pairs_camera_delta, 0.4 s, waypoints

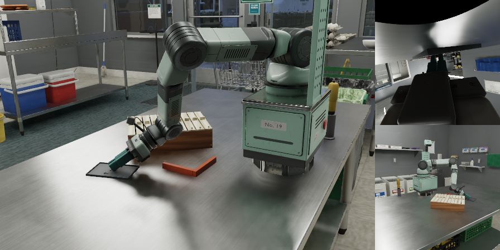R -242 132 1196, -81 58 -9, 30 29 -91, 6. Camera 513, -3 -95 -31

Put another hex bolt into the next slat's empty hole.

position x=+2 y=-72 z=-11 rotation rx=+2.6 ry=+20.8 rz=-6.6 grip=-6
